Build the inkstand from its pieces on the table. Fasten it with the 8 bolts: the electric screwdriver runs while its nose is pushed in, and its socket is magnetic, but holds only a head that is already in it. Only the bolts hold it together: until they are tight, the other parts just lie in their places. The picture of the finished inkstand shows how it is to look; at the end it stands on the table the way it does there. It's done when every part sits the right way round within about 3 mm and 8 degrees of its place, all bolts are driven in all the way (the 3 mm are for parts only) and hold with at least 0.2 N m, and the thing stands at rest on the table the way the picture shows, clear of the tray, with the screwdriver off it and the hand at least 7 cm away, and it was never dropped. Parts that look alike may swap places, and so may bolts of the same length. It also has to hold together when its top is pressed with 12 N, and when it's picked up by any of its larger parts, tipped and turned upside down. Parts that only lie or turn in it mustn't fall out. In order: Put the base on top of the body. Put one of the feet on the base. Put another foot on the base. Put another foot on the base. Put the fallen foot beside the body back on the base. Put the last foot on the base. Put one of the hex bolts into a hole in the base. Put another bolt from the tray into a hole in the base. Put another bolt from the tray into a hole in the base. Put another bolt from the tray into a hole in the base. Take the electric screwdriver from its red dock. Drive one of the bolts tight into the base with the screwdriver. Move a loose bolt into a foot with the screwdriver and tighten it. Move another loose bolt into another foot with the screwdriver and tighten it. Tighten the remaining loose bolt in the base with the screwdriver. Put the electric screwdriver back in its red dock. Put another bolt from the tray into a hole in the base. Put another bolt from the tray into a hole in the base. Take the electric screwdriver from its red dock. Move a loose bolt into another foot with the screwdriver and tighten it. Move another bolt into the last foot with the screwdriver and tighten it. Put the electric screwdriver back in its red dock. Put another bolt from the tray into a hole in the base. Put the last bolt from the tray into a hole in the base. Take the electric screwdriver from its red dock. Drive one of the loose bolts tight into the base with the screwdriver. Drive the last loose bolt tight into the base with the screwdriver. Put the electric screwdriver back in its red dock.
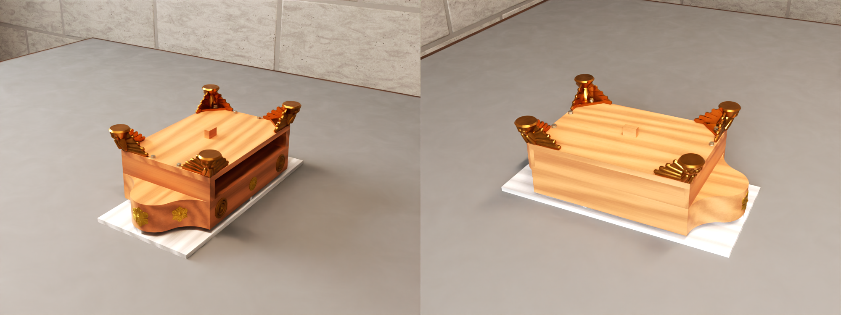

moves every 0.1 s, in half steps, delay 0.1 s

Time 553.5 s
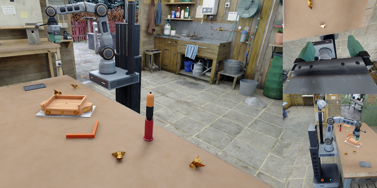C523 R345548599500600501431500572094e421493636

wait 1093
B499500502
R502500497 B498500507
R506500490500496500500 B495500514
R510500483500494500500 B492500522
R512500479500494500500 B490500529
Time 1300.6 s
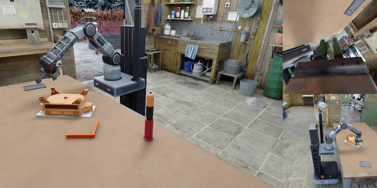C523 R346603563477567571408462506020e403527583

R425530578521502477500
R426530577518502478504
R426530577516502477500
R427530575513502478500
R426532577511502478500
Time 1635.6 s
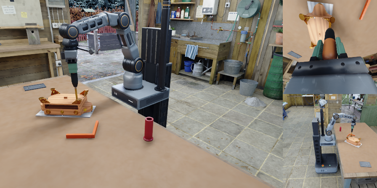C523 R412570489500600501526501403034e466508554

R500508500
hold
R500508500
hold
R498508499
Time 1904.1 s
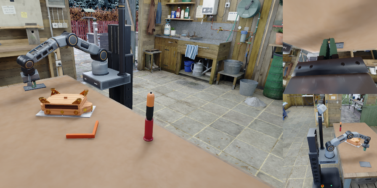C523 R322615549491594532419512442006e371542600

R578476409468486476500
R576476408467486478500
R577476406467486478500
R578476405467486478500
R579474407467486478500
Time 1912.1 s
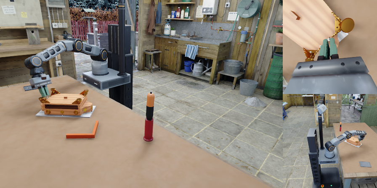C523 R363612503529593479441500419006e381552591

R499510497
R500508500
R500506500
R500504500
R500506500
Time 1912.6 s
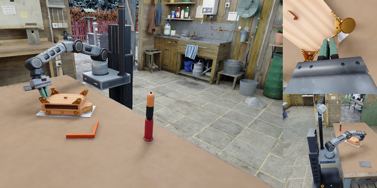C523 R363614502529593479441500419006e380553590

hold
R500508500
R500510500
hold
R500500500
hold
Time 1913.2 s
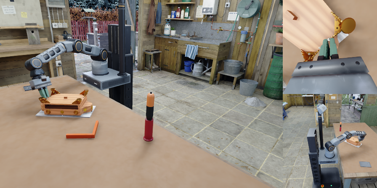C523 R363614502529593478441500419006e380553590

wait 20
R500502500
hold
hold
hold
hold
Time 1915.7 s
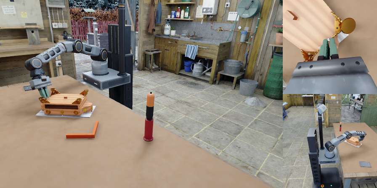C523 R363614502529593479441500419006e380553590

hold
R502502501
R501502498
R499502497
R497500498
hold
R499502502
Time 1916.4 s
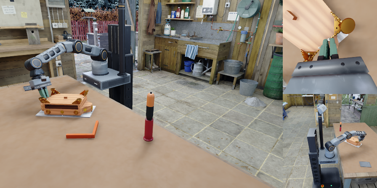C523 R363614502529593479441500419006e380553590

R500502504
R502502504
R503502502
hold
hold
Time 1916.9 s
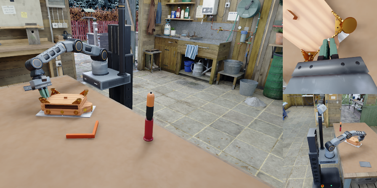C523 R363615503529593479441500419006e381552590

hold
R500500500
R500502500
R500502500500502500500
R500502500
R500502500
R500504500
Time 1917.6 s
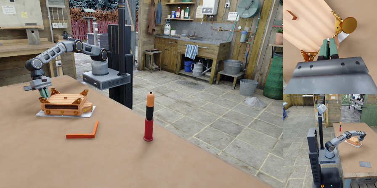C523 R363615503529593478440500420006e381552590

hold
R500502500
R500502500
R500504500
hold
R500506500
R500504500
hold
R500502500
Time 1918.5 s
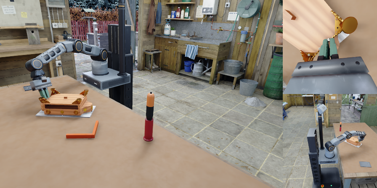C523 R363616502529593478440500420006e380552590

hold
hold
hold
hold
hold
hold
R500500500
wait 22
R500500500500500500514
R500500500500500500505
hold
hold
hold
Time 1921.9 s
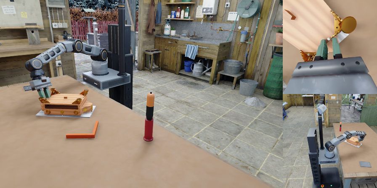C523 R363615502529593478440500420018e380552590

hold
hold
hold
hold
hold
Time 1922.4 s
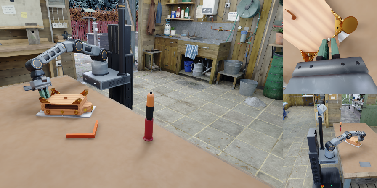C523 R363616503529593479440500420011e381552590

hold
hold
hold
hold
hold
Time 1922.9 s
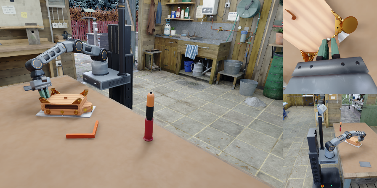C523 R363616503529593479440500420011e381552590

hold
hold
hold
hold
hold
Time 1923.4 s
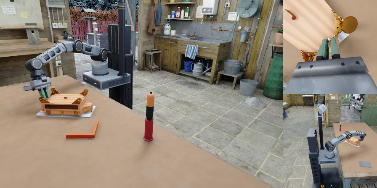C523 R363616503529593479440500420011e381552590

hold
hold
hold
hold
hold
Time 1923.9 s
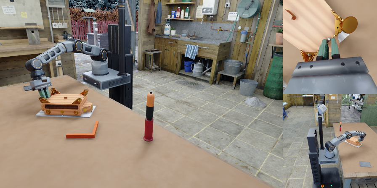C523 R363616503529593479440500420011e381552590

hold
hold
hold
hold
hold
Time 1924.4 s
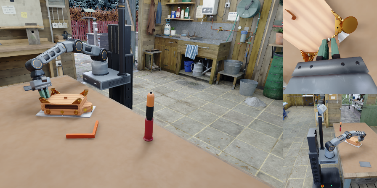C523 R363616503529593479440500420011e381552590

hold
hold
hold
hold
hold
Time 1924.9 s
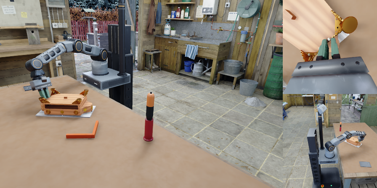C523 R363616503529593479440500420011e381552590

hold
hold
hold
hold
hold
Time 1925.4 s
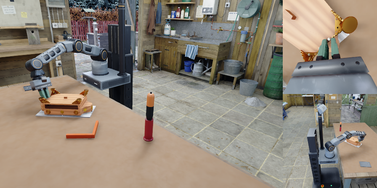C523 R363616503529593479440500420011e381552590

hold
hold
hold
hold
hold
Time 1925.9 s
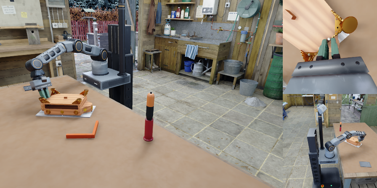C523 R363616503529593479440500420011e381552590

hold
hold
hold
hold
hold
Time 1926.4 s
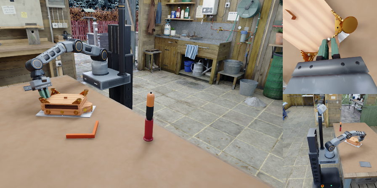C523 R363616503529593479440500420011e381552590

hold
hold
hold
hold
hold
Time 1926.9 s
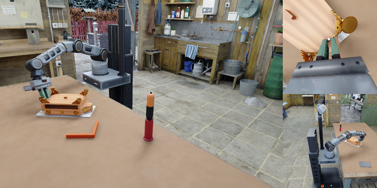C523 R363616503529593479440500420011e381552590

hold
hold
hold
hold
hold
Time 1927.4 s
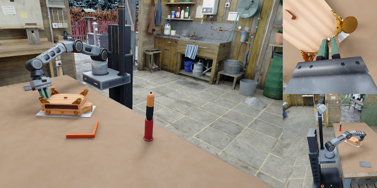C523 R363616503529593479440500420011e381552590

hold
hold
hold
hold
hold
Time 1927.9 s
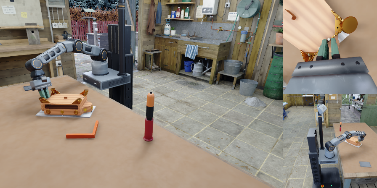C523 R363616503529593479440500420011e381552590

hold
hold
hold
hold
hold
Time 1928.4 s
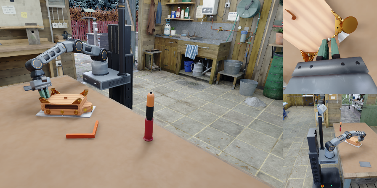C523 R363616503529593479440500420011e381552590

hold
hold
hold
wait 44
R500498500
R500492500
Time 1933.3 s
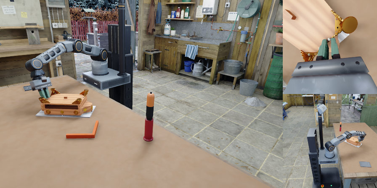C523 R363616503529593479440500420011e381552590

R499482502500502500500
R498470508500504500500
R494458522503510499500
R488446535504516500500
R485438552505524499500
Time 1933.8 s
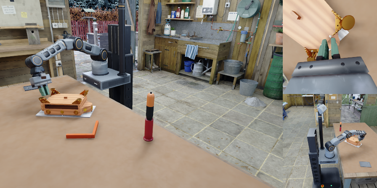C523 R362609505528594478436501423011e381544594

R483434567507532500500
R482432580508538498500
R480432588510540499500
R478434592510540499500
R479436590510540499500
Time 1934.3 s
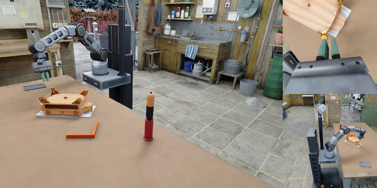C523 R357591524521595476416505446011e385521612

R479438593510542499500
R478442594511542497500
R479446597511544497500
R478448599513544498500
R478452599512544500500
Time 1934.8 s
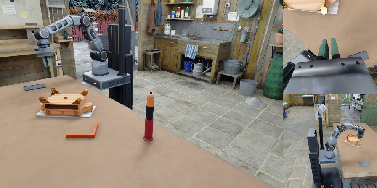C523 R352576549513596477402509482011e391508631

R478454599512546500500
R479458602511548497500
R478462603511548497500
R476468607513548498500
R476474607513548498500
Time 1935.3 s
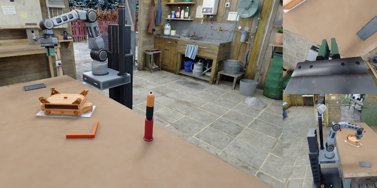C523 R346565575506598482404510524011e400503648

R476480609513550498500
R475484611513550498500
R476490614513550498500
R474494613513552498500
R475498611513552498500
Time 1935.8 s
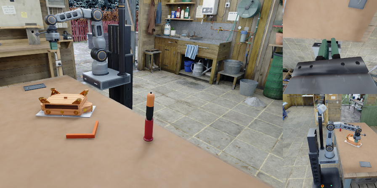C523 R340561603501600490424507565011e409501658

R477500608513550498500
R480502595513542498500
R485502580510536499500
R489502557507526500500
R492502537504516500500
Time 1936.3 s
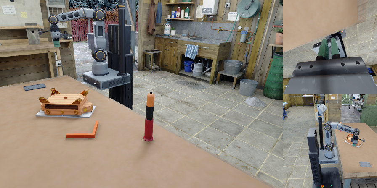C523 R335561627500600499454501589011e413501660

R494500517504508500500
R498500508503504499500
hold
hold
hold
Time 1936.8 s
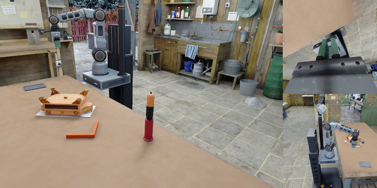C523 R335562631500600501459499591011e413501660

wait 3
R499500497 B499500502
R500500496500498500500 B498500507
R505500491500496500500 B495500515
R509500485500494500500 B493500524
R511500481500494500500 B491500531
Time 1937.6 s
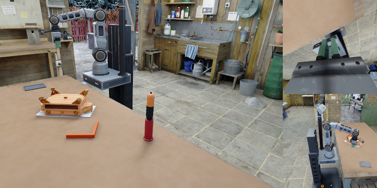C523 R338562627500600501453499589011e415501661

R510500480500494500500 B489500537
R510500480500494500500 B486499544
R513498482500494500500 B484499550
R513500482500494500500 B482499556
R511500486498494499500 B481499560
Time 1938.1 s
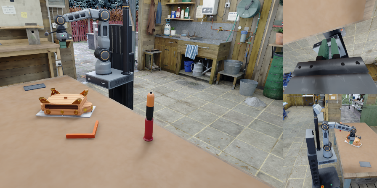C523 R354562616500600502436499576011e421502666

R512500488498494499500 B479499566
R512500488500494500500 B477498571
R513500489 B476498575
R513500489500496500500 B475498579
R511500493500496500500 B474498581
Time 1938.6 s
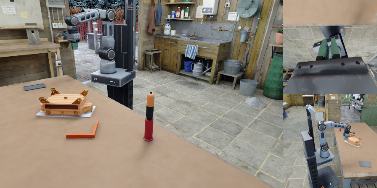C523 R381562607500600501416499553011e429502676

R508500495498496499500 B473498584
R507500497 B473498586
R507500497500498500500 B472498587
R507500497 B472497588
R504498500500498500500 B472497589
